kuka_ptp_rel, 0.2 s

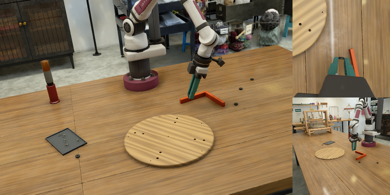R joints -29 41 104 -27 61 116, 313 133 56, -17 -26 -95, -98 12 15, 16. Camera 1395 -280 634, -88 19 -45, 25 96 -10

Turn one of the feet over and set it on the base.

PTP_REL {A1 2.66, A2 1.91, A3 0.29, A4 -4.74, A5 -2.42, A6 9.18}
GRIP(14.0)
